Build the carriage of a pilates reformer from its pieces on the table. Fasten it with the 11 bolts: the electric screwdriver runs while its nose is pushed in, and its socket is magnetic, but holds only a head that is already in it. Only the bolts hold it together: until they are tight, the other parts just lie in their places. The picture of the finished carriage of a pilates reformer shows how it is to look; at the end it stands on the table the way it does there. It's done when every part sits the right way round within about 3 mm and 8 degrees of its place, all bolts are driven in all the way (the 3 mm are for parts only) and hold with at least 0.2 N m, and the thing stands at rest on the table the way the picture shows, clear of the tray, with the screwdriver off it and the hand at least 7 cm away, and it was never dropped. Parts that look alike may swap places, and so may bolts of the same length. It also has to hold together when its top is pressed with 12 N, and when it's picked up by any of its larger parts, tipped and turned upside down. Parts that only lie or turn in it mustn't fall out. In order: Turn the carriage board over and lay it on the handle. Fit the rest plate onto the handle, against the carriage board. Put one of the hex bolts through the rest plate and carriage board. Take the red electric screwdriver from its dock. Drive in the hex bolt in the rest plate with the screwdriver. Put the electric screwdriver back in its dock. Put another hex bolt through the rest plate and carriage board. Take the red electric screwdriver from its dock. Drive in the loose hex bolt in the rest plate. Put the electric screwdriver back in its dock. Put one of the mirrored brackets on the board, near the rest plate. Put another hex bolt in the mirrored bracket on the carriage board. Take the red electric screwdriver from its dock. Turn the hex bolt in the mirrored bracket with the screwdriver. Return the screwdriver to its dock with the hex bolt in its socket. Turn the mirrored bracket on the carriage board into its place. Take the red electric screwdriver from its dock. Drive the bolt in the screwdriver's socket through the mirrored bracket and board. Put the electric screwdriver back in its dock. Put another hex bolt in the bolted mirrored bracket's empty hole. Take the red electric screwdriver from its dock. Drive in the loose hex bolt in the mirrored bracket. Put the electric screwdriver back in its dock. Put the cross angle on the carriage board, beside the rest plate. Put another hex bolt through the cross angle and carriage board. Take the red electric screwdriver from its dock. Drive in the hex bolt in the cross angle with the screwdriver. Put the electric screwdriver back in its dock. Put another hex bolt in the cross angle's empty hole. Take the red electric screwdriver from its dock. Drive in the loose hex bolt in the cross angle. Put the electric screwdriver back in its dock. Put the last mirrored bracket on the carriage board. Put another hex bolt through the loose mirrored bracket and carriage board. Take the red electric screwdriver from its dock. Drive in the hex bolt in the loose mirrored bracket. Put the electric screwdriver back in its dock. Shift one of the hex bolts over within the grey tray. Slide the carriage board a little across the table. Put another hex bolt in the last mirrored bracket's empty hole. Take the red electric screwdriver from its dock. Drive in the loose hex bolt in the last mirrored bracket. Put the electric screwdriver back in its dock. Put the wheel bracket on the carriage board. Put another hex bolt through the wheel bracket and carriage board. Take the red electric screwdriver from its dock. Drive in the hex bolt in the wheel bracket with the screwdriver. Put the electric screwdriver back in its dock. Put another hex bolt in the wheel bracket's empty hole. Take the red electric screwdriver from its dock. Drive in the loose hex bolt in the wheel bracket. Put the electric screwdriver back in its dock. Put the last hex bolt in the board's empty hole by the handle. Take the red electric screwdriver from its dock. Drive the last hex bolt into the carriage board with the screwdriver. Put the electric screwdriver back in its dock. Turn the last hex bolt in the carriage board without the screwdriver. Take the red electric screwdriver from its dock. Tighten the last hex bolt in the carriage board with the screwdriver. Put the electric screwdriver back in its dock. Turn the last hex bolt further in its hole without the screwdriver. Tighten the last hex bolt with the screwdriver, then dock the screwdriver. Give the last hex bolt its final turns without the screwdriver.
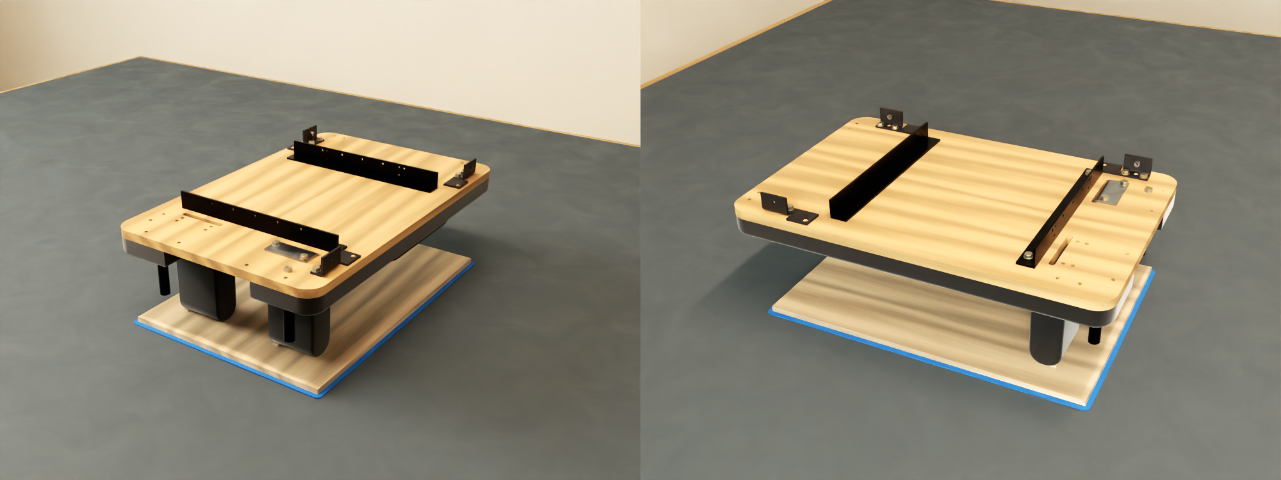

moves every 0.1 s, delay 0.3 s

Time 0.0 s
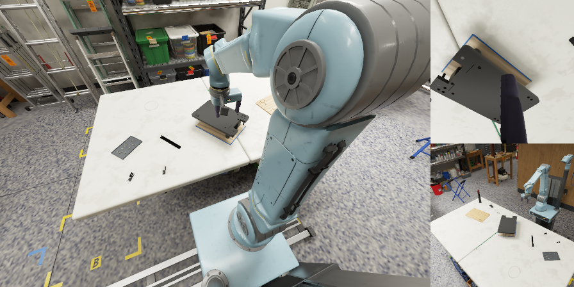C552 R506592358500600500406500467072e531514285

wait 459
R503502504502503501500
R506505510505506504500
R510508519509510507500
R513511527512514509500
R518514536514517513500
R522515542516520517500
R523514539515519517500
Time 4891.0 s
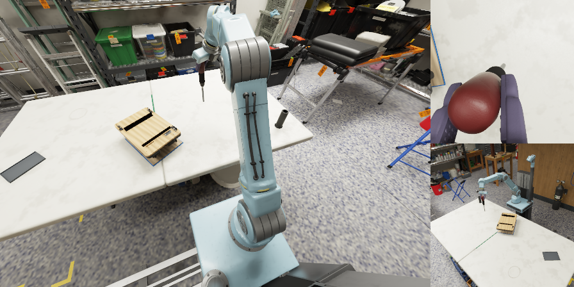C552 R488576429464588531564500577034e518534333

R500499500
hold
hold
hold
hold
hold
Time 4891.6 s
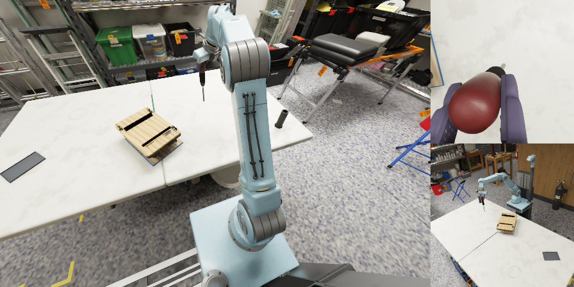C552 R488576430464588531564500577034e518535334

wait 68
R500498500
R500492499
R502485498500501500500
R510482497
R521483497
R535490495
R545496492
R550499492
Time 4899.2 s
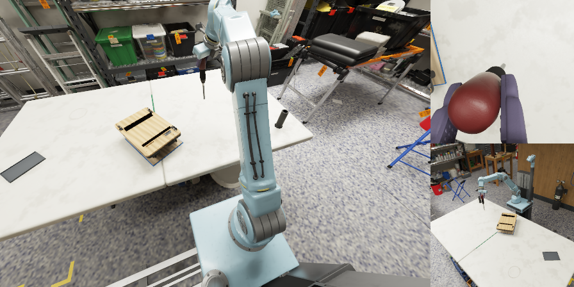C552 R490571429464588531565500576034e519534333

R551500493
R553500494
R554500494
R553499494
R554499492
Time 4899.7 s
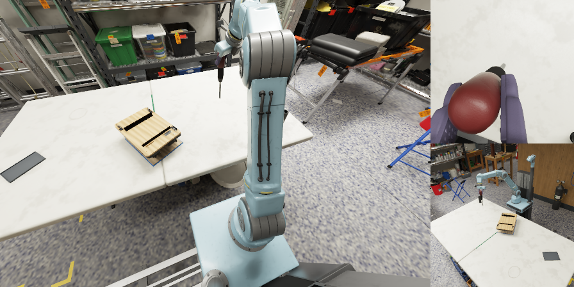C552 R514569425464588531565500576034e529530328

R554500491
R554502490
R553502489
R555500488
R555500490
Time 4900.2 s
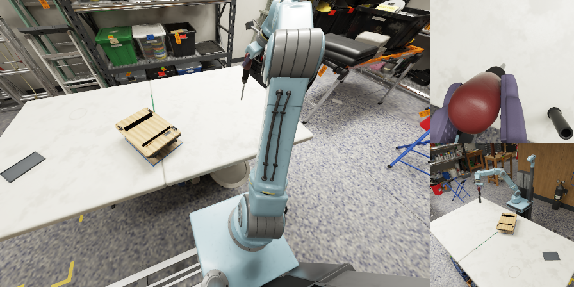C552 R543569421464588531565500576034e541529327

R555501492
R553502491
R551501489
R549500489
R544500492
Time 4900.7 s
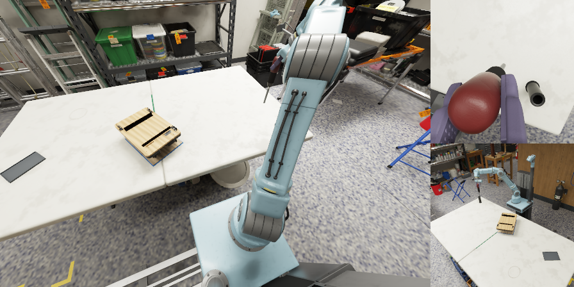C552 R573570415464588531565500576034e553531328

R534502495
R523504498
R512505499
R505507500
R501506499
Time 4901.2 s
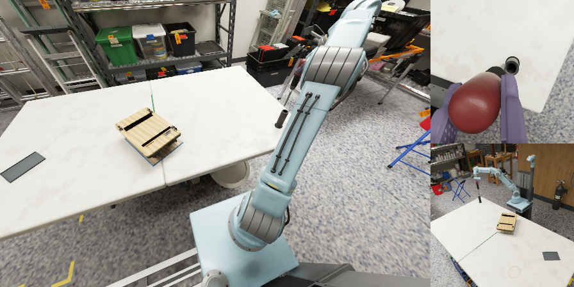C552 R598571410464588531565500576034e567538331

R501504499
R500501499
hold
hold
hold
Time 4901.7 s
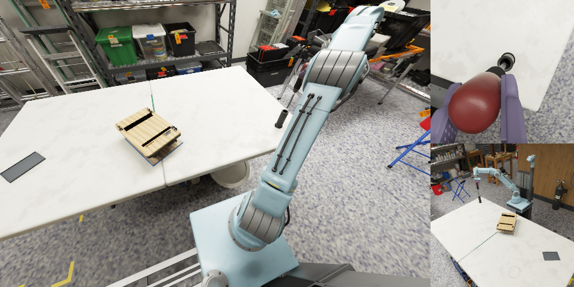C552 R601574410464588531565500576034e569539331

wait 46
R500500500
R501507500
R501515501
R501524501
R500531501e502500499
R500536500
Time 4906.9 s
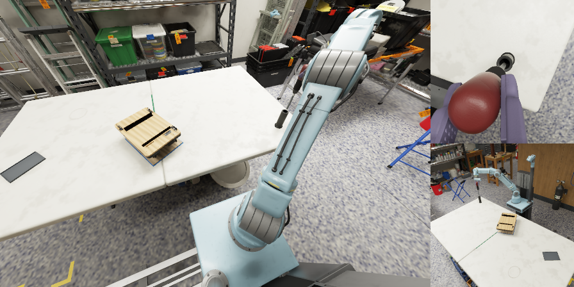C552 R602576410464588531565499576034e569539331

R500536499
R499534499
R499530498
R500520498
R500512499
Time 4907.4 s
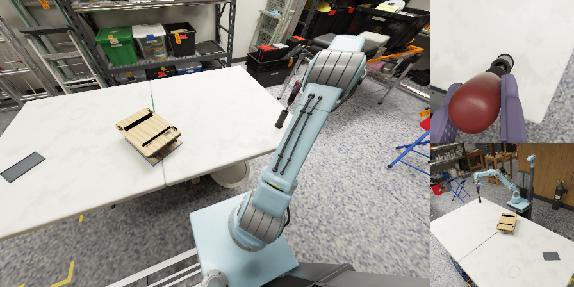C552 R602595411464588531565499576034e569539332

hold
R500501500
hold
hold
hold
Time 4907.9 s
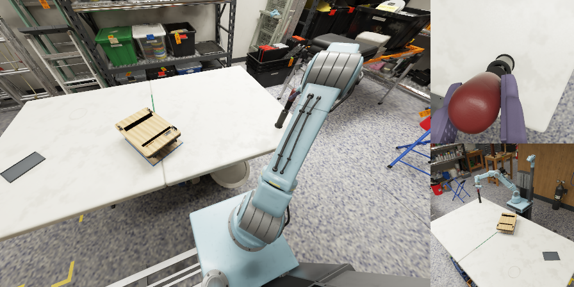C552 R601603410464588531565500576034e570540333

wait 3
R500500499
R500502500
R501503500
R501503500
R501501500
R500501500
R500501500
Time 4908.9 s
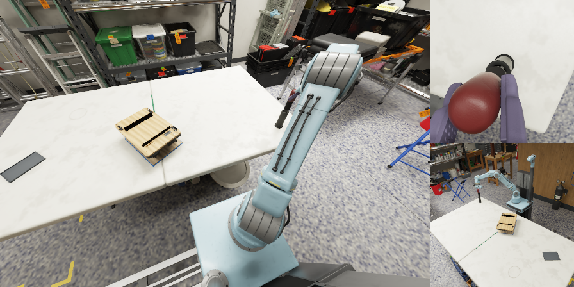C552 R602605410464588531565500576034e570541333

hold
R501500500
R501500500
R501501500
hold
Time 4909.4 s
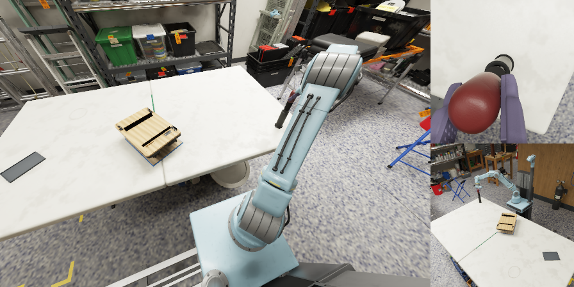C552 R602605411464588531565500576034e570541333

R500499500500500500500
hold
hold
R501499499
hold
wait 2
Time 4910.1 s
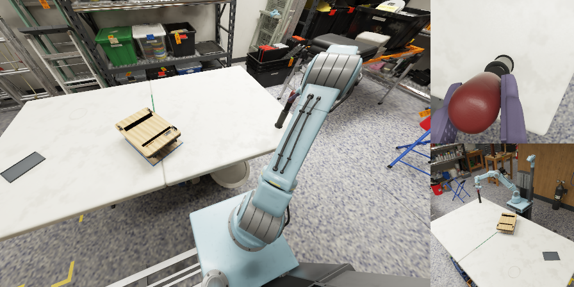C552 R602606411464588531565500576034e570541334

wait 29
R500500500500500499514
R500500499500499499512
hold
R500500500
hold
R500500501
